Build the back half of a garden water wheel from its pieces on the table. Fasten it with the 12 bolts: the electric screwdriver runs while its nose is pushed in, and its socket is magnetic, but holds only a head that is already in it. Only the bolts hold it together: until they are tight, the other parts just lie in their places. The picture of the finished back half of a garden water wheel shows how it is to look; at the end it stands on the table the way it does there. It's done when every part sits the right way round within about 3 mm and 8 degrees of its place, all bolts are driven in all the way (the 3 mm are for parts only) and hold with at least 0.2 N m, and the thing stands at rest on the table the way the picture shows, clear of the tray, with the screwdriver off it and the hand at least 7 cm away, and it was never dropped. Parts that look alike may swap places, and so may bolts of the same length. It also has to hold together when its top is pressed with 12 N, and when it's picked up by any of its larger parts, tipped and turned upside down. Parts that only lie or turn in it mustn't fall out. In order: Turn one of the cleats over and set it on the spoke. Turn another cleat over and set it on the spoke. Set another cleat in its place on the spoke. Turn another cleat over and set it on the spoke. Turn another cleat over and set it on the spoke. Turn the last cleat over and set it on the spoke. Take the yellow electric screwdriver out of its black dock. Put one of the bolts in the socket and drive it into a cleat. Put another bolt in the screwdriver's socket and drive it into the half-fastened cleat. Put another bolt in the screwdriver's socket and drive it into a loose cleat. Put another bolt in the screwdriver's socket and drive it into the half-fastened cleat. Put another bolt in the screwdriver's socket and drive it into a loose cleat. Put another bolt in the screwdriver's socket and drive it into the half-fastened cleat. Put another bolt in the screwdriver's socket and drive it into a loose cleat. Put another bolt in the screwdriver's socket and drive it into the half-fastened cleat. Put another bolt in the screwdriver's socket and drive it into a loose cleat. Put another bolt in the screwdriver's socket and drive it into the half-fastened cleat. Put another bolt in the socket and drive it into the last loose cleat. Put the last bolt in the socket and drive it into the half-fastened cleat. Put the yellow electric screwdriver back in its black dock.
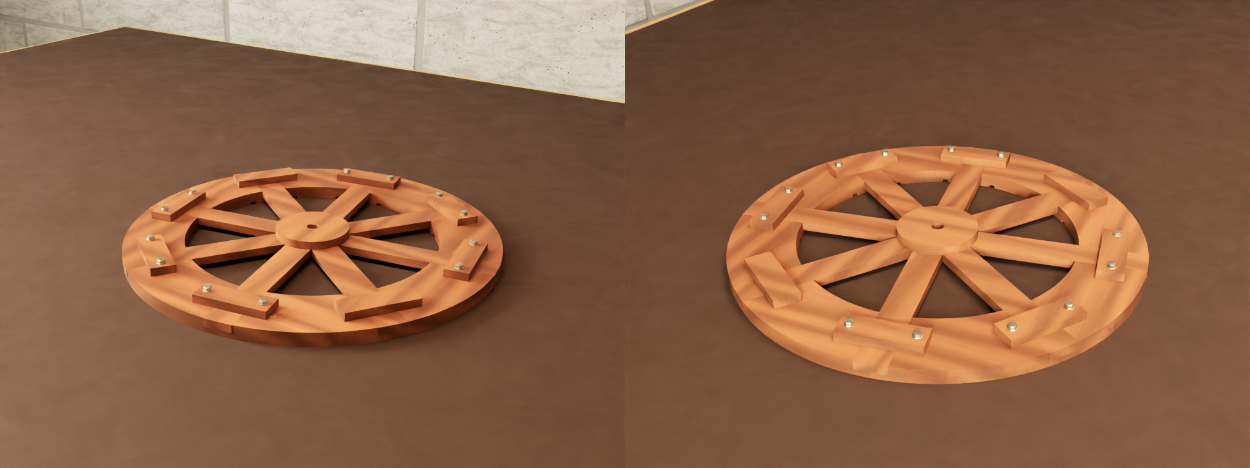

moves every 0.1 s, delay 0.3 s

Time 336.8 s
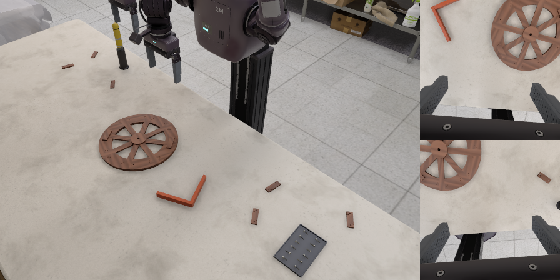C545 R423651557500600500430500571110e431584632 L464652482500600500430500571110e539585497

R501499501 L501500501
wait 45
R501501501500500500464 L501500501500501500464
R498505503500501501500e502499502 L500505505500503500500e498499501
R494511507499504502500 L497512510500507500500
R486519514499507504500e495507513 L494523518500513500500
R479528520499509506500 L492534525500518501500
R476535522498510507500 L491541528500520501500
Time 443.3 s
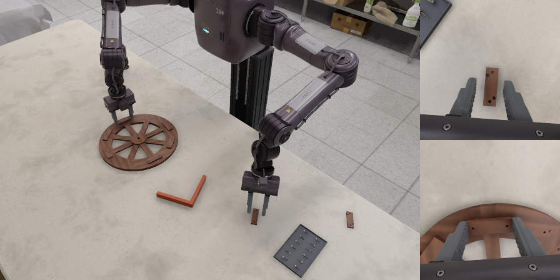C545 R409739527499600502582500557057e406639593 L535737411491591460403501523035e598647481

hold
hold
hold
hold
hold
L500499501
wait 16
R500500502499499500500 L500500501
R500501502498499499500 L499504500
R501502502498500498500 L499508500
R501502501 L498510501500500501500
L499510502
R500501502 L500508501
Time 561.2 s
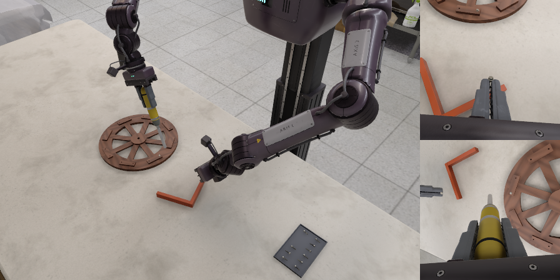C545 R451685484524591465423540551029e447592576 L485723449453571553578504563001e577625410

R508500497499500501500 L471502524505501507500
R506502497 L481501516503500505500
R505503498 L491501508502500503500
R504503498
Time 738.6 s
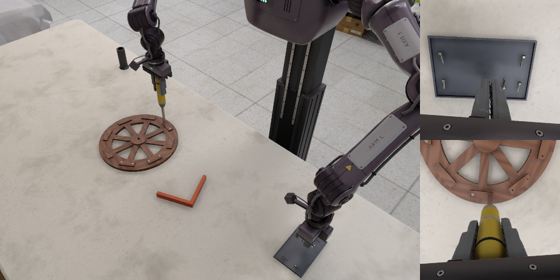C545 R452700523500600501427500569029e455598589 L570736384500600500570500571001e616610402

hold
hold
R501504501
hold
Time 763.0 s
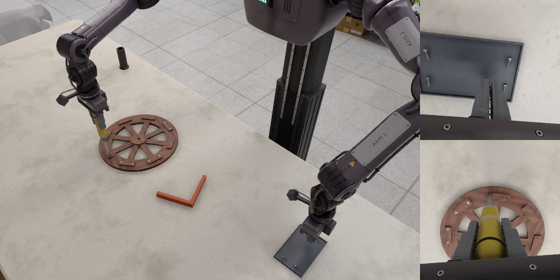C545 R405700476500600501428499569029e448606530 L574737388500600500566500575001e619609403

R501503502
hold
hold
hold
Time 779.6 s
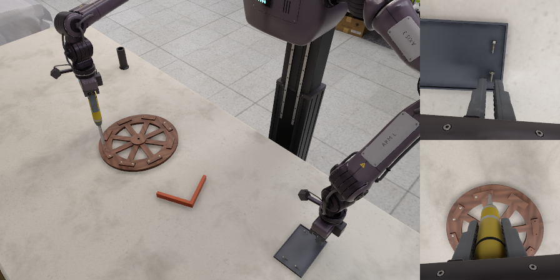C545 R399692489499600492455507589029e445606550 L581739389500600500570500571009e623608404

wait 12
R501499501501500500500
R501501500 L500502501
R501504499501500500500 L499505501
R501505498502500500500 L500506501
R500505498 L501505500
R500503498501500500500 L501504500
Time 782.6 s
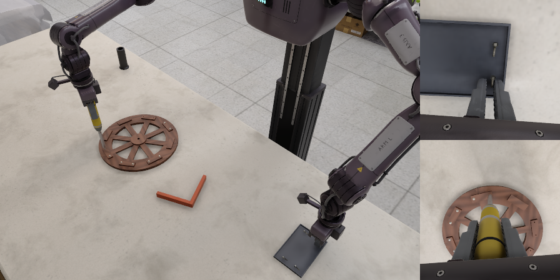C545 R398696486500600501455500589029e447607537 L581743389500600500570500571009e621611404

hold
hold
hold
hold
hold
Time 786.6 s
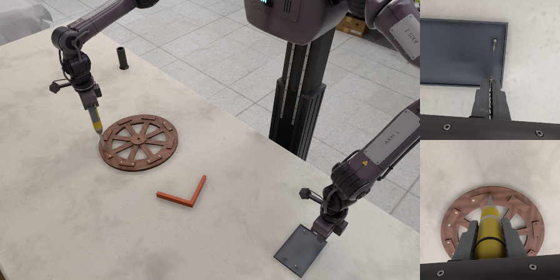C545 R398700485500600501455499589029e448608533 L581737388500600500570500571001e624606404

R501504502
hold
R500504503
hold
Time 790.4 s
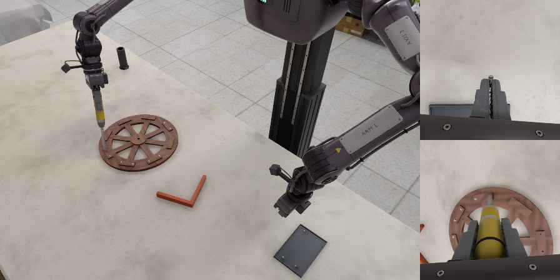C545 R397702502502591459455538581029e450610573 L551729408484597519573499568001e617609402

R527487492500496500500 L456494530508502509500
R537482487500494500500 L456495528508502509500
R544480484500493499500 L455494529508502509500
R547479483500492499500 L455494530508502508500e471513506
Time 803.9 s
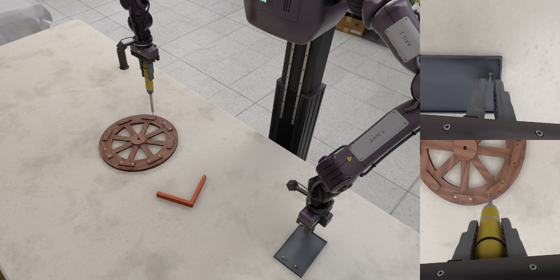C545 R439692534500600493428504569029e461587600 L574739396500600500573500569010e619610404

R501502498502500500500 L501505499
R501500498 L501504500
R501499497502500500500
R501499498502500500500 L500501500
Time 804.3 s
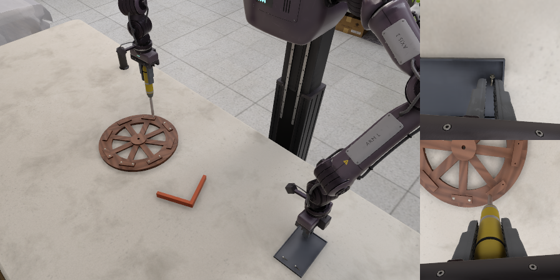C545 R439695533500600496428503569029e460591598 L573742396500600500573500569010e617611403

R501500498502500500500
R501501498
R500501498501500500500
R500501499501500500500
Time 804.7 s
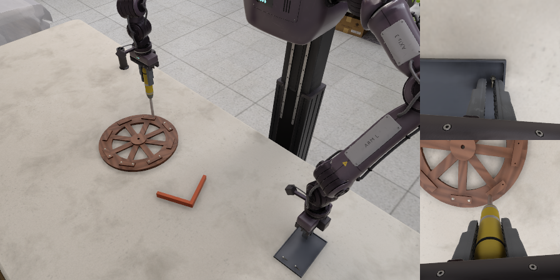C545 R439696532500600499428501569029e458594596 L573743396500600500573500569010e617612403

hold
hold
hold
hold
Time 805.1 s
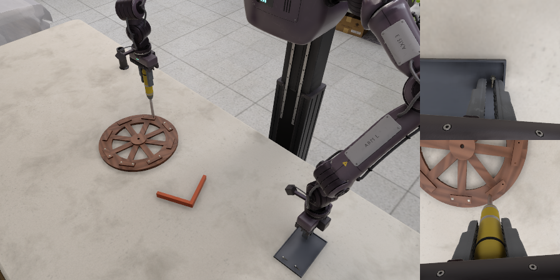C545 R439696531500600501428500569029e458595594 L573743396500600500573500569010e617612403

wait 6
R501499502499500500500
R501496504497500501500
R501496505497500501500
R502498504498500500500
R502500501
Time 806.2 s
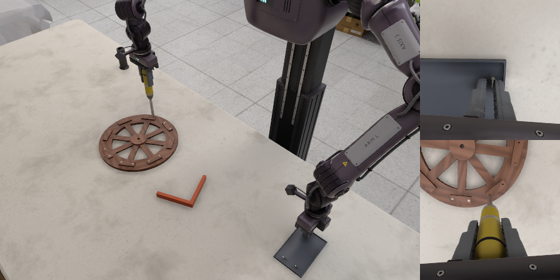C545 R439696531500600500428500569029e459593596 L573743396500600500573500569010e617612403

R501500499501500500500
R501499497
R501499496501500500500
R501500497502500500500
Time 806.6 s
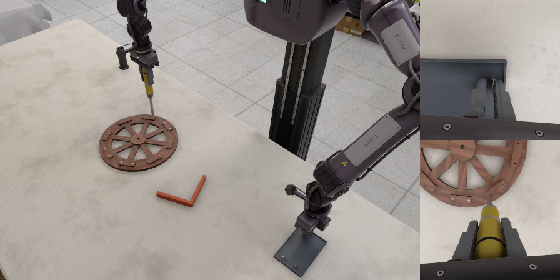C545 R439696532500600497428502569029e459593597 L573743396500600500573500569010e617612403

R501501497502500500500
R501502498
hold
R501501500500500500500
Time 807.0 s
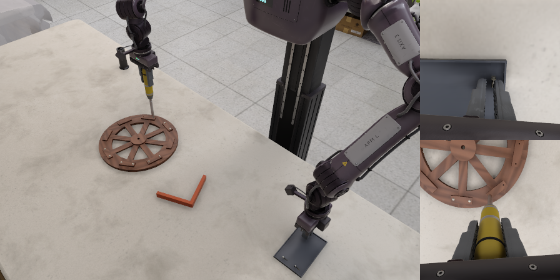C545 R439696531500600500428500569029e458595594 L573743396500600500573500569010e617612403

hold
hold
hold
hold
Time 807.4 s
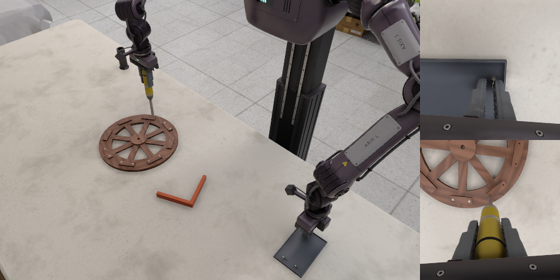C545 R439696530500600501428499569029e457596594 L573743396500600500573500569010e617612403

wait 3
R501500502499500500500
R501497505497500500500
R502496506497500501500
R502497505497500501500
R502499503499500500500
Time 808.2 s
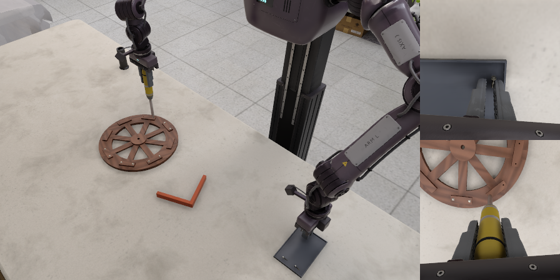C545 R439696531500600499428501569029e458594595 L573743396500600500573500569010e617612403

R501500500
R500500498502500500500
R500500498
R501500497501500500500
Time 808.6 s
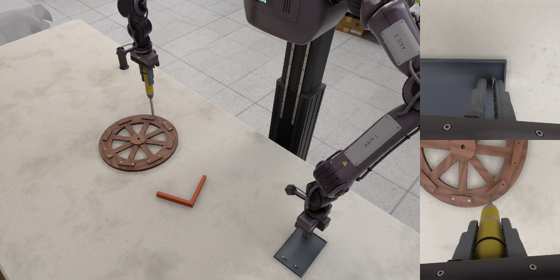C545 R439696532500600497428502569029e459592597 L573743396500600500573500569010e617612403

R501501498502500500500
R501502498
hold
hold
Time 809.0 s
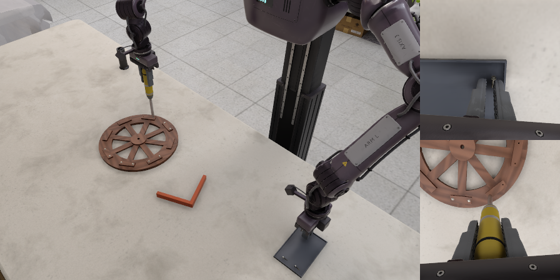C545 R439696531500600501428500569029e458595595 L573743396500600500573500569010e617612403

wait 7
R501500502499500500500
R502496504498500500500
R502495505497500500500
R501497504497500501500
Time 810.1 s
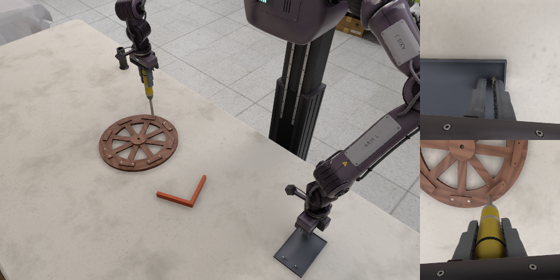C545 R439696531500600501428499569029e458595595 L573743396500600500573500569010e617612403

R501499502
R502500499500500500500
R501500497501500499500
R500500497502500500500
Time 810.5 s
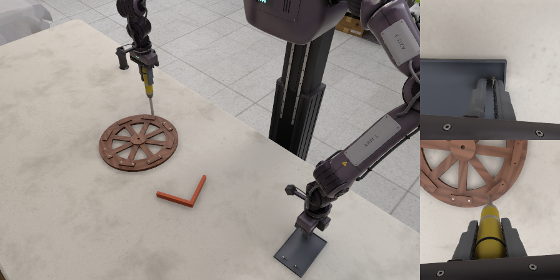C545 R439695532499600497428502569029e459592597 L573743396500600500573500569010e617612403

R501500498502500500500
R501501498502500500500
R501501498
R501500499
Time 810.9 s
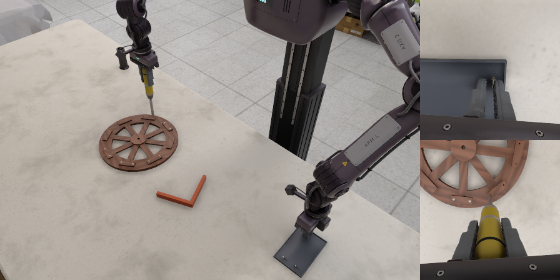C545 R439696531500600499428501569029e458594595 L573743396500600500573500569010e617612403

hold
hold
hold
hold
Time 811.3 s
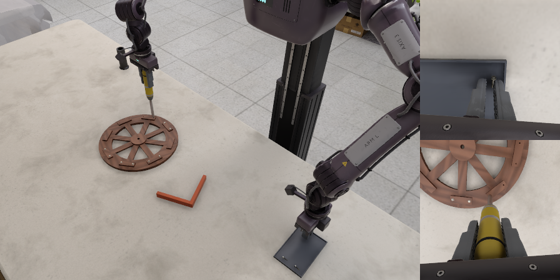C545 R439697530500600501428500569029e458596594 L573743396500600500573500569010e617612403

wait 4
L501500501500500500490
R501501500
R501504500
R501505501
R501504501 L501500500
R501505500
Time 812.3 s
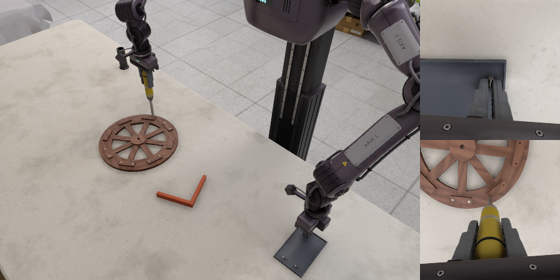C545 R439698530500600501428500569029e457596594 L573743396500600500573500569002e617612403

R501506500
hold
R501504501
hold
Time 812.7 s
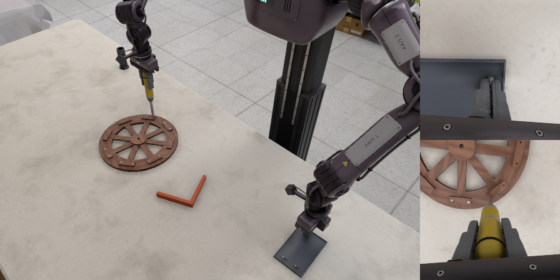C545 R439699530500600501428499569029e457597593 L573743396500600500573500569001e617612403

hold
hold
hold
R501504501 L500497500
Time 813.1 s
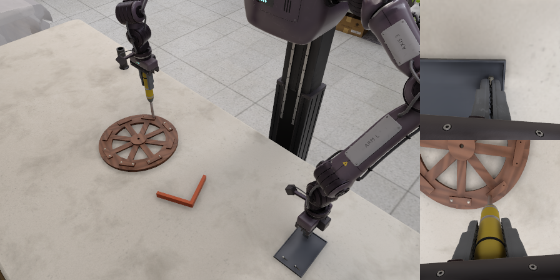C545 R439699530500600501428499569029e457597593 L573743396500600500573500569001e617612403

L500494499
L499489500
L499486501
L500487501
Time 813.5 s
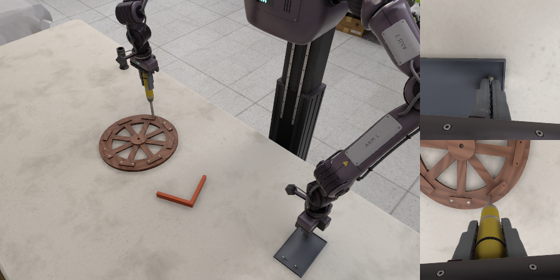C545 R439699530500600501428499569029e457597593 L573742395500600500573500569001e617611403

R500504501 L500491501
hold
hold
hold
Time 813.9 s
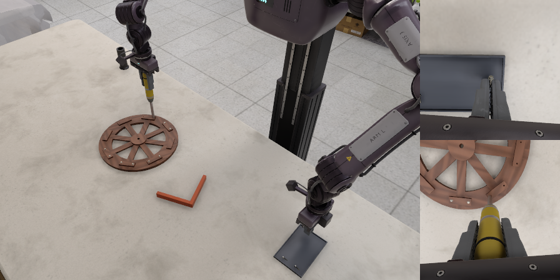C545 R439699530500600501428499569029e457597593 L573737396500600500573500569001e620609403

hold
hold
R500504501
hold
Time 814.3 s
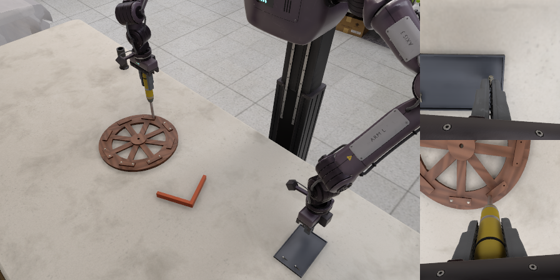C545 R439699530501600501428500569029e457597593 L573737396500600500573500569001e620608403

R501504500
hold
hold
hold
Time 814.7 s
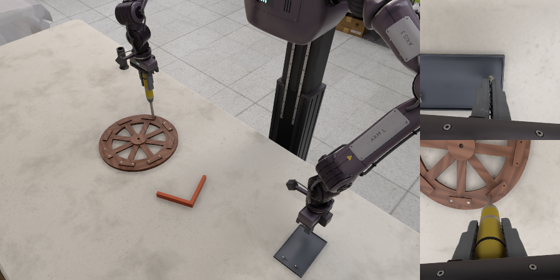C545 R439700530501600501428500569029e457598593 L573737396500600500573500569001e620608403

hold
R502503501
R502504501
hold
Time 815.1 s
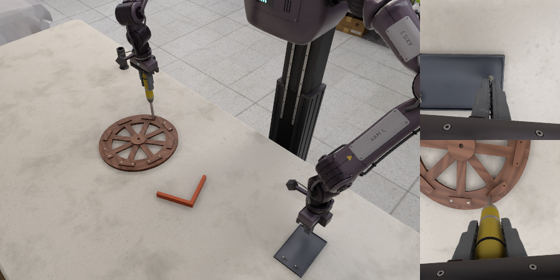C545 R439700530501600502428499569029e457598593 L573737396500600500573500569001e620608403

hold
hold
R501504501
hold
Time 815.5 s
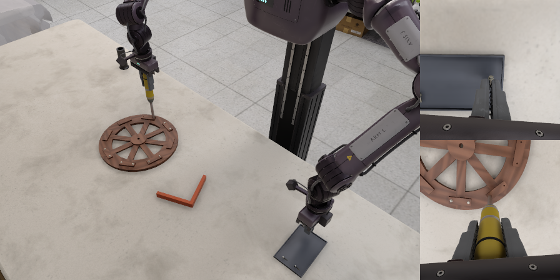C545 R439700530500600501428499569029e457598593 L573737396500600500573500569001e620608403

hold
hold
hold
R500503501
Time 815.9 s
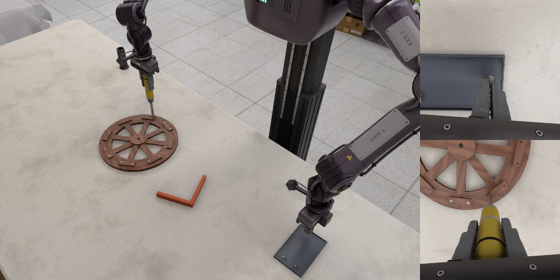C545 R439700530500600501428499569029e457598593 L573737396500600500573500569001e620608403

R500504500
hold
hold
hold
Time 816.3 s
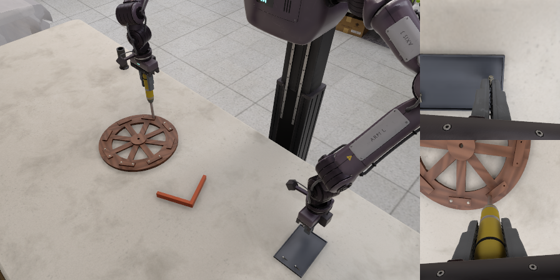C545 R439700530501600501428499569029e457598593 L573737396500600500573500569001e620608403

hold
hold
hold
hold
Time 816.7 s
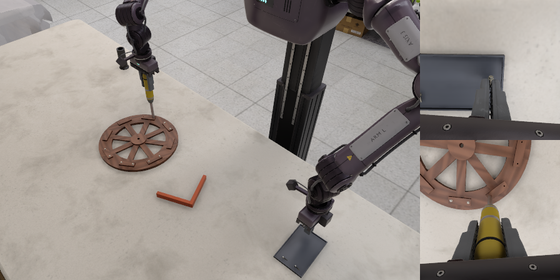C545 R439700530500600501427499569029e457598593 L573737396500600500573500569001e620608403

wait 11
R500503501499500500500 L499499501
R496500506496500497500 L495498504501501501500
R490497511493500494500 L487496508503501503500
R487500515491500491500 L475491517505501505500
R485504516490500490500 L465487525507501506500
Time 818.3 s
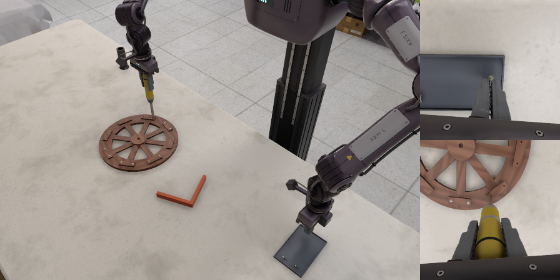C545 R438700531503600499428502569029e458597594 L572737396499600501573500568001e620609403

R484505516490500490500 L459486530508502507500
R484506516490500491500 L456486531509502508500e485503497
R486507515490500491500 L455488530509502508500
R487506513491501492500 L454490530509502509500
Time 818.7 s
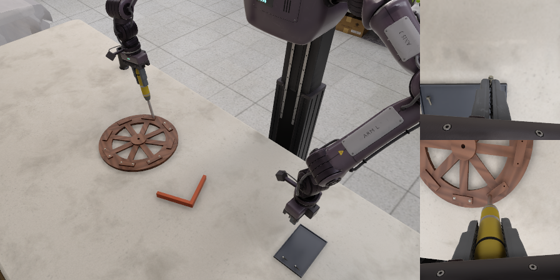C545 R432700537520597483430526567029e459594597 L558732406491599510575500567001e617609402

R491498509494501495500 L453492531509502509500
R496490504497500498500 L451493530509501509500
R503488496498500500500 L452494530509501509500e473512501
R510490486e499495501 L454494530509502509500
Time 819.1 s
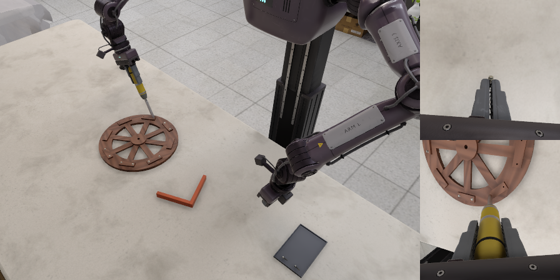C545 R426702542532590470435544562029e458597594 L537727419479595524576501564001e609613402

R516487474499501501500 L453493530509502510500
R518482464498501502500 L453494531509502509500
R522480459498500502500 L453495530509501509500
R523479457498501502500 L454497530509501509500
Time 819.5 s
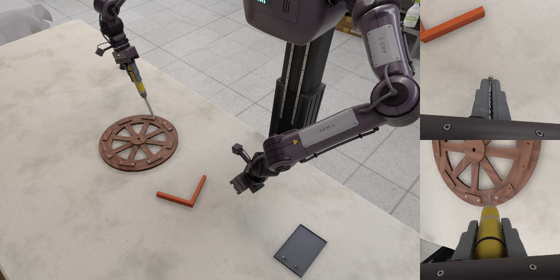C545 R428699538532590469435545562029e458595595 L518725431469588536578502563001e601617402

R524480455498501503500 L454500530509501510500
R525482455498501503500 L454502530508501510500e465517519
R525483455498500502500 L456502529508501510500
R526485455497500502500 L458502528508501509500
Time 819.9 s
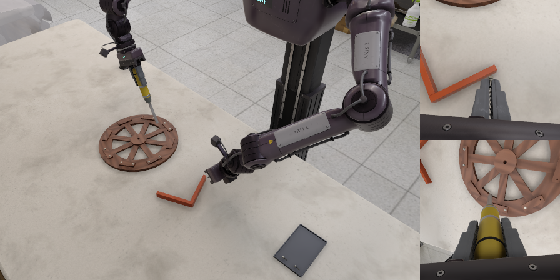C545 R438690518527590466434543561029e458593596 L494724446457576550579504561001e585626409

R526487454497501503500 L460503527508501509500
R526488455498501502500 L463502524506501508500
R523490459498500502500 L474501518504500506500
R519493466498500502500 L485500510503500504500
